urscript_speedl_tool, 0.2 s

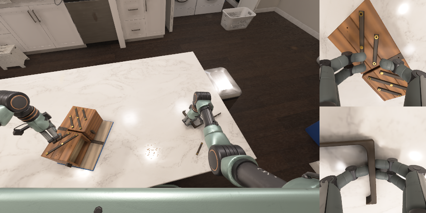R 192 785 408, -7 100 -4, -86 -9 -50, 7, tips 0 -14 129, 12 10 130, -12 10 130. L -473 606 251, 8 99 -9, -65 12 75, 23, tips 0 21 130, 12 -19 130, -12 -19 131. Base. Head 0 56. Camera 785, 0 83 56, 100 0 0

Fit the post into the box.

speedl(in_tool([0.000, 0.000, 0.000, 0.00, 0.00, 0.00]), a=5) # right
rq_move(255) # right
set_thumb([0.000, 0.000, 0.000]) # right
set_index([0.000, 0.000, 0.000]) # right
set_middle([0.000, -0.007, -0.001]) # right
speedl(in_tool([0.000, 0.000, 0.000, 0.00, 0.00, 0.00]), a=5) # left
rq_move(209) # left
set_thumb([0.000, 0.000, 0.000]) # left
set_index([0.000, 0.000, 0.000]) # left
set_middle([0.000, 0.000, 0.000]) # left
set_base([0.000, 0.000, 0.00])
set_head([0.00, 0.00])
